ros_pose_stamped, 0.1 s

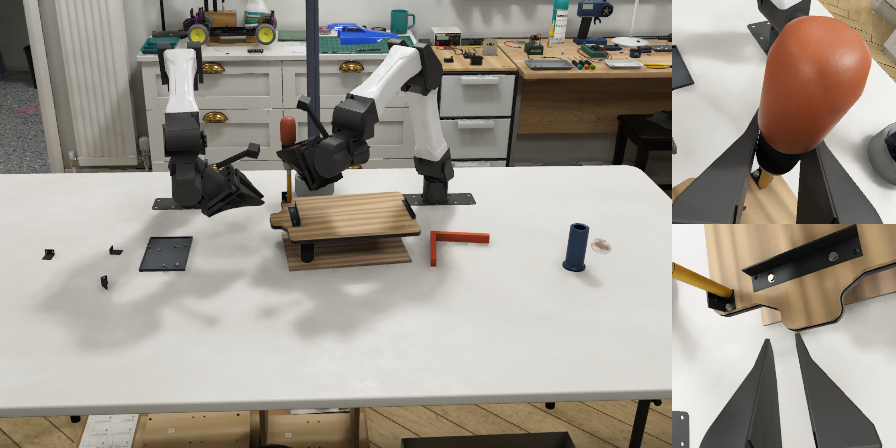R 321 -125 130, -29 63 -72, 95 10 -29, 17. L 244 -68 207, -55 -72 -43, -80 60 2, 29. Camera 1876 -40 835, -90 5 -44, 5 100 0
right_pose: {position: {x: 0.3213, y: -0.1253, z: 0.1301}, orientation: {x: -0.658, y: -0.655, z: -0.127, w: 0.349}}
right_gripper: {position: 0.0169}
left_pose: {position: {x: 0.2442, y: -0.0677, z: 0.2068}, orientation: {x: 0.387, y: -0.753, z: 0.230, w: 0.480}}
left_gripper: {position: 0.0295}

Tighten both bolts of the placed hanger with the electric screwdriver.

right_pose: {position: {x: 0.3212, y: -0.1255, z: 0.1301}, orientation: {x: -0.658, y: -0.655, z: -0.127, w: 0.349}}
right_gripper: {position: 0.0170}
left_pose: {position: {x: 0.2446, y: -0.0681, z: 0.2049}, orientation: {x: 0.388, y: -0.753, z: 0.228, w: 0.481}}
left_gripper: {position: 0.0194}
